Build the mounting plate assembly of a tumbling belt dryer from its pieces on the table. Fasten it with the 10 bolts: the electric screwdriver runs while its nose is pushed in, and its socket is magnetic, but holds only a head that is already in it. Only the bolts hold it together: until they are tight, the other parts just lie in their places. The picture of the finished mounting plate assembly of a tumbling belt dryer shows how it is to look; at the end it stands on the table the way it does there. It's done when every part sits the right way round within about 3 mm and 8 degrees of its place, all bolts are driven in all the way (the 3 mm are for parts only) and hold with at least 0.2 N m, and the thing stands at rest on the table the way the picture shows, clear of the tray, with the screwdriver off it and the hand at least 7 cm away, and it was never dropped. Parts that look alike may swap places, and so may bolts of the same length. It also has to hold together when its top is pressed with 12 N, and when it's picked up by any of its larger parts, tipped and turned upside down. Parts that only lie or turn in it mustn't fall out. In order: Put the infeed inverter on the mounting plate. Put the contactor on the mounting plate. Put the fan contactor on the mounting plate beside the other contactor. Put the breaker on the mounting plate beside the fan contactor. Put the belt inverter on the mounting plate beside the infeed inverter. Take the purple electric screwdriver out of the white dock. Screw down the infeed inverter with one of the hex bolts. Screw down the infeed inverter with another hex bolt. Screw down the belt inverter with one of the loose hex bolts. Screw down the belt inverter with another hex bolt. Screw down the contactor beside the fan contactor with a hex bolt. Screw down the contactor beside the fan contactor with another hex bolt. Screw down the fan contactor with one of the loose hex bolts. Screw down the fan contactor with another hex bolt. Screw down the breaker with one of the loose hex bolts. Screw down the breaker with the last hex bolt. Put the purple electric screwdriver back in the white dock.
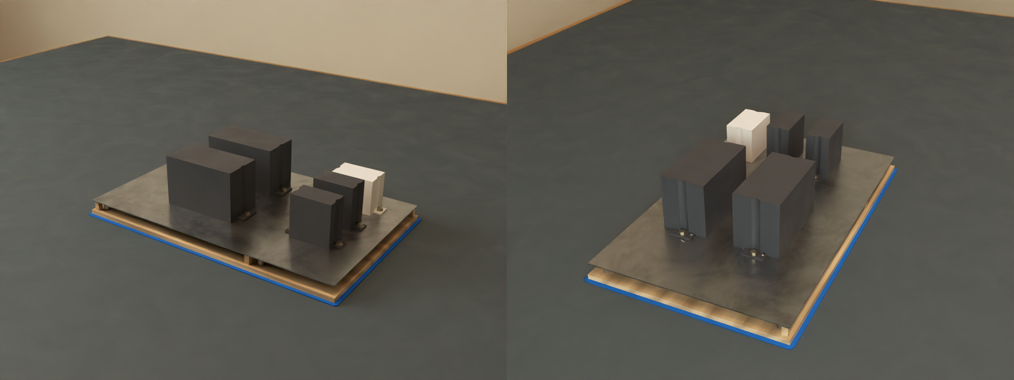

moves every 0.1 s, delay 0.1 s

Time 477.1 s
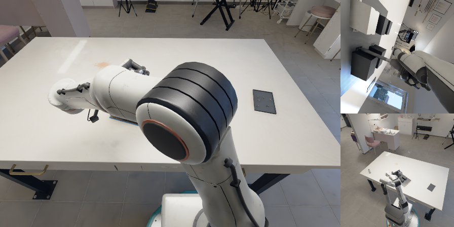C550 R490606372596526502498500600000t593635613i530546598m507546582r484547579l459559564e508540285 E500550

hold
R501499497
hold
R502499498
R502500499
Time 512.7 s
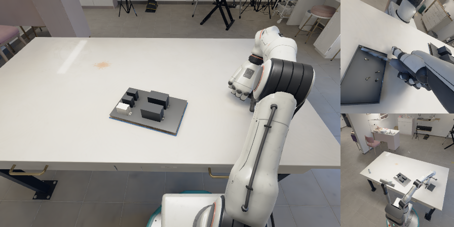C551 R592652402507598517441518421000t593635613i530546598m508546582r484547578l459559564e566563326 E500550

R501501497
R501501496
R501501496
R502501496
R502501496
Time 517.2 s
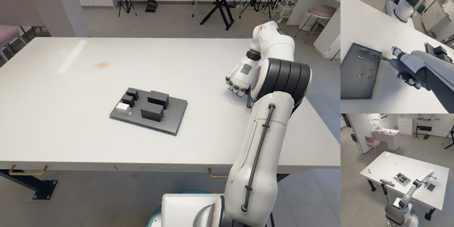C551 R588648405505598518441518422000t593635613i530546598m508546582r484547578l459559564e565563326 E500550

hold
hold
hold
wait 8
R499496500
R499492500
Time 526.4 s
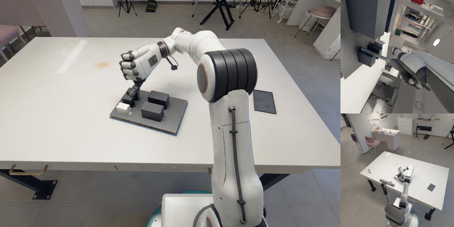C551 R448606398406527519480500402000t593635613i530546598m508546582r484547578l459559564e531553321 E500550

hold
hold
R501499498
R501500498
R501500499
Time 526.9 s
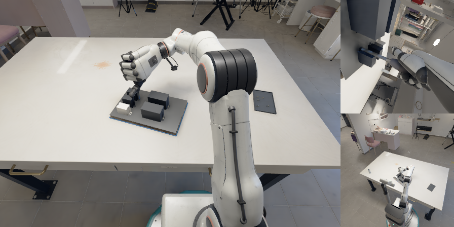C551 R448607397406528519480500402000t593635613i530546598m508546582r484547578l459559564e531553321 E500550

R501498499
R501498499
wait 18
R501500499
R500502499
R500503499
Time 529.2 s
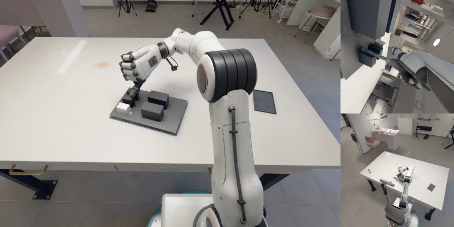C551 R448607397406527519480500402000t593635613i530546598m508546582r484547578l459559564e531554321 E500550

R500504500r500502497
R500503500
R500502499
R500502499
R500502499
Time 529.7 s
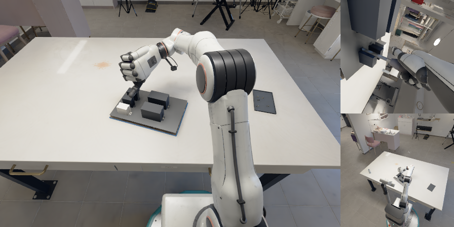C550 R447608398406529519480500402000t593635613i530546598m508546582r484546578l459559564e531554321 E500550

R499502499
R499503499
R499502500
R499502500
R500502499i500500495
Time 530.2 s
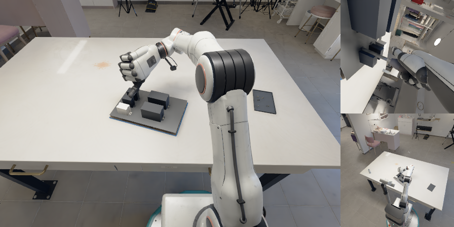C550 R447608398406530519480500402000t593635613i530546598m508546582r484546578l459559564e530554322 E500550

R502503499
R503502499
R503502498
hold
R501503499
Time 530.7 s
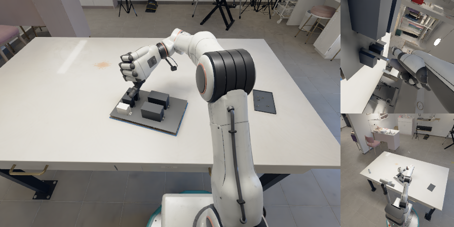C550 R447608398406529519480500402000t593635613i530546598m508546582r484546578l459559563e531554321 E500550

hold
R500502498
R499502497
R500503497
R500503499
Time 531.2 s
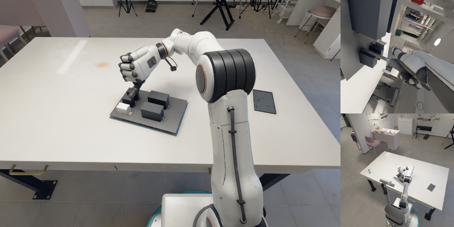C550 R447608397406529519481501402000t593635613i530546598m507546582r484546578l459559563e530554321 E500550

R501502501
R501502501
R501503502
R501503501r500502497
hold
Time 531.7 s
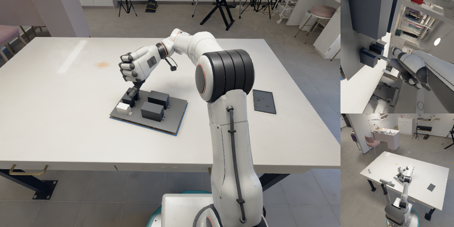C550 R447609398406530519480500402000t593635613i530546598m508546582r484546578l459559563e530554322 E500550

R501502499
R501502498
hold
hold
R500503499
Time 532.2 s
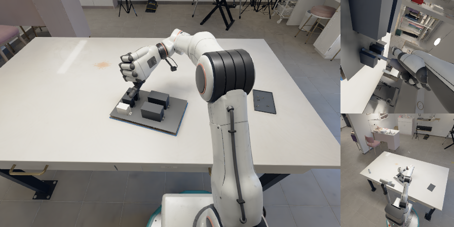C550 R447609398406529519480500402000t593635613i530546598m508546582r484546578l459559563e530554322 E500550

hold
hold
hold
hold
R501503499
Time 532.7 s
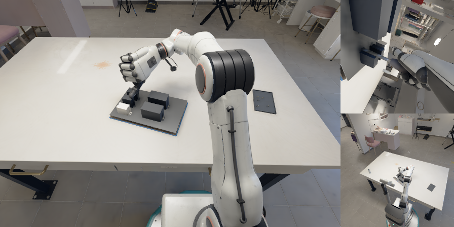C550 R447609398406529519480500402000t593635613i530546598m508546582r484546578l459559563e530554322 E500550

hold
hold
hold
hold
hold
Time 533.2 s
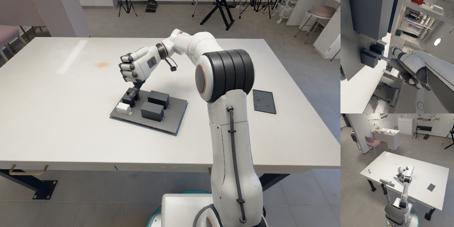C550 R447609398406529519480500402000t593635613i530546598m507546582r484546578l459559564e530554322 E500550

hold
hold
R501503499
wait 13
R501502499
R502500499
R503498498
R503496498
R503494499
R502491499
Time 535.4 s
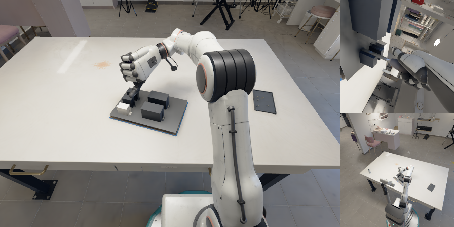C550 R447608398406528519481500402000t593635613i530546598m508546582r484546578l459559563e531554321 E500550

R502489499
hold
R501498499
hold
hold
hold
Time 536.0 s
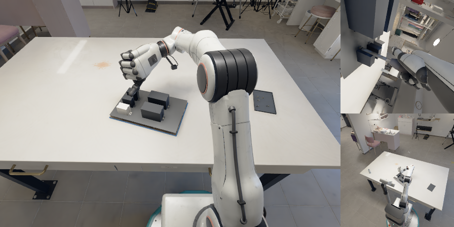C551 R448606398406528519480500402000t593635613i530546598m508546582r484546578l459559563e531553321 E500550

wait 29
R501496499
R502493499
R503488498
R504483498
R506475498
R509470498
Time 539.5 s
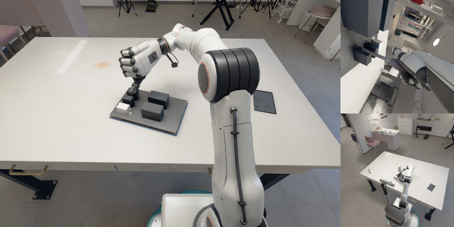C551 R448601397406527519480500402000t593635613i530546598m508546582r484546578l459559563e532552319 E500550

R521472499500503499500
R536478501500506499500
R548488504499507500500
R551497506499508500500
R552503507500509499500
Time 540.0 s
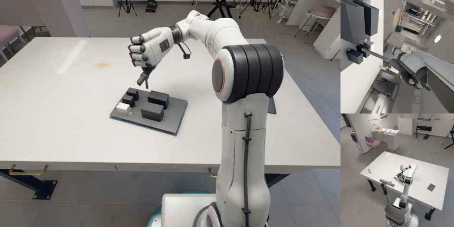C550 R463590398407528526473500404000t593635613i530546598m508546582r484546578l459559563e538547313 E500550

R552503505500509499500
R554504505499509499500
R554504505499509499500
R554503506499509498500
R553503507499509498500
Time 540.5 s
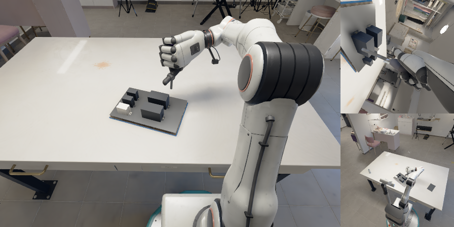C550 R491592403413527541457500410000t593635613i530546598m508546582r484546578l459559563e547543308 E500550

R552503507500508498500
R553505507500509498500
R554504506499509499500
R554504506499509499500
R554504506500509499500
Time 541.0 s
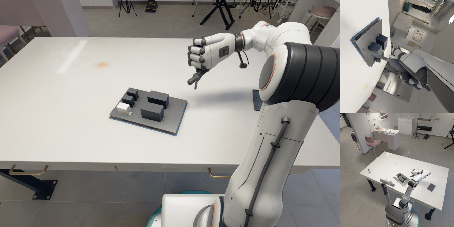C550 R520594407421528555443500418000t593635613i530546598m508546582r484546578l459559563e556543306 E500550

R552504506500509499500
R554504506499510498500
R552503506499510498500
R552503505499510499500
R551503505500509499500
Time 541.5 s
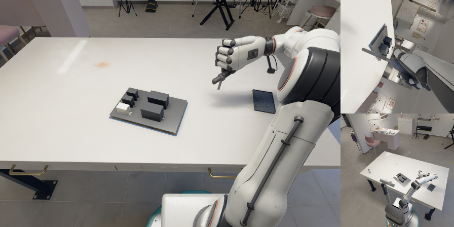C550 R549597411432529567430500428000t593635613i530546598m508546582r484546578l459559563e566546306 E500550

R552503506500509499500
R551504506500510499500
R552504505499510499500
R553503504499510499500
R552503505500510499500
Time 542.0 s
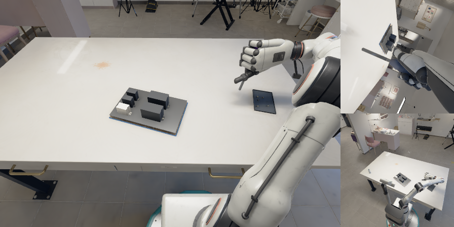C550 R578599415443530577420500440000t593635613i530546598m508546582r484546578l459559563e578552308 E500550

R549503505500510499500
R542506504500508499500
R532510502500507499500
R519513501
R508514500500503499500
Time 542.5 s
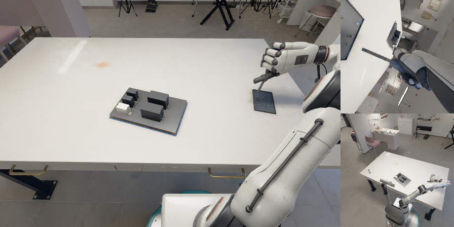C550 R602603418454530584412500452000t593635613i530546598m508546582r484546578l459559563e588561309 E500550

R500512500
R498508499
R499504499
R499500499
hold
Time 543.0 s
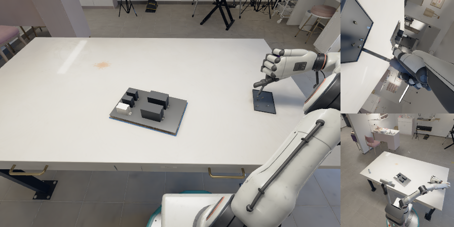C550 R605609418456529585411500454000t593635613i530546598m508546582r484546578l459559563e590562310 E500550

hold
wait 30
R499499499
R499501498
R498503498
R498503498
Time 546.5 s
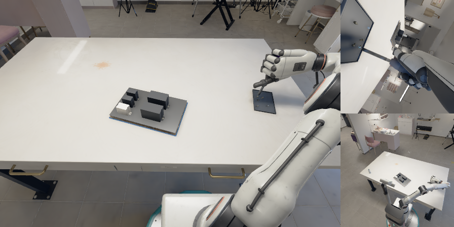C550 R605609418456530585411500454000t593635613i530546598m508546582r484546578l459559563e590562310 E500550

R498502499
hold
R499500499
hold
hold
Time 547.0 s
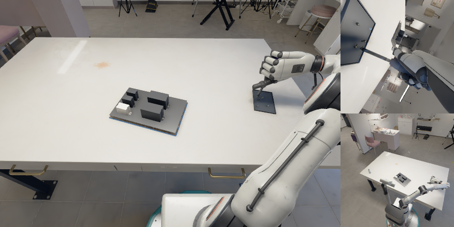C550 R604611418457530585411500454000t593635613i530546598m508546582r484546578l459559563e590562310 E500550

R499499499
R499500499
R499500499
R499498499
hold
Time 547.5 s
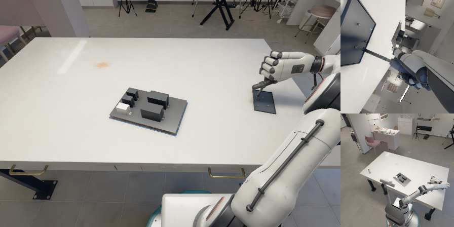C550 R604612418457530585411500454000t593635613i530546598m508546582r484546578l459559563e590562310 E500550

hold
hold
hold
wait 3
R499499499
hold
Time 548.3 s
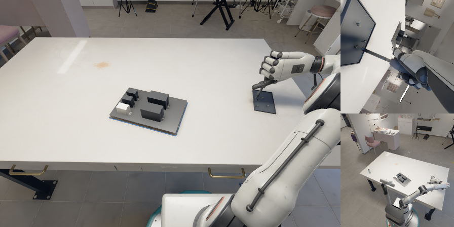C550 R604611418457530585411500454000t593635613i530546598m508546582r484546578l459559563e590562310 E500550

R499500499
R499500499
R498500499
R498500498499500500500
R500500497
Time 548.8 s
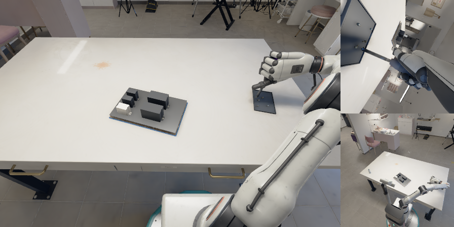C550 R604612418457530585411500454000t593635613i530546598m508546582r484546578l459559563e590562310 E500550

hold
R501499500r499502496
R501499501
R499499501
R498498501
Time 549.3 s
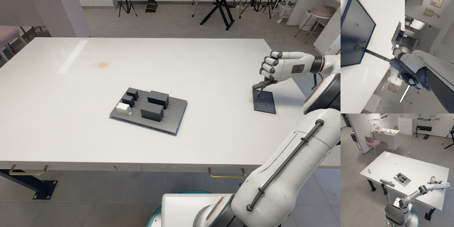C550 R605612418456531585411500454000t593635613i530546598m508546582r484546577l459559563e590562310 E500550

R499498501500502500500
R501499502500505500500
R503499503501509499500
R505498504501513499500
R507498504500515500500
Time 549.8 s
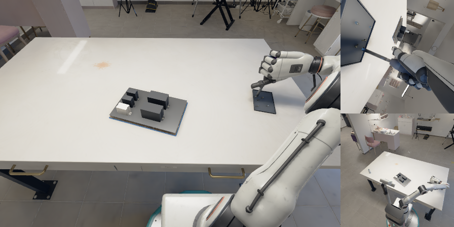C550 R606612421467531589406500466000t593635613i530546598m508546582r484546577l459559563e587558307 E500550

R508499504500515500500
R508499504500515499500
R508498504500517499500
R508498503501517499500
R509498503501517499500
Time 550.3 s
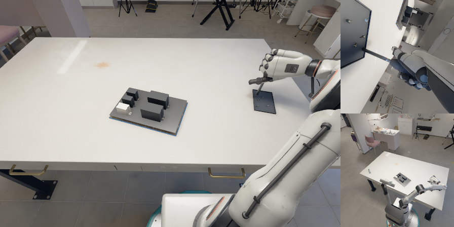C550 R612612424491531595400500491000t593635613i530546598m508546582r483546577l459559563e582551302 E500550

R509499502500517499500
R508499502500517499500
R508499502500518499500
R508498502500518499500
R508498500501517499500
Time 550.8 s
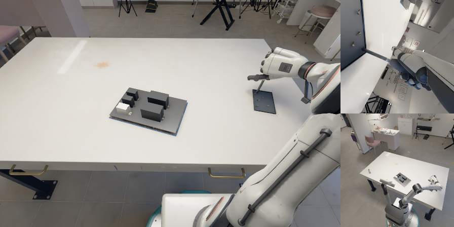C550 R619612427524531592403500525000t593635613i530546598m508546582r483546577l459559563e572542294 E500550

R508498500501517499500
R507499500500518499500
R507499500500518499500
R506498499500517499500
R506498499500516499500
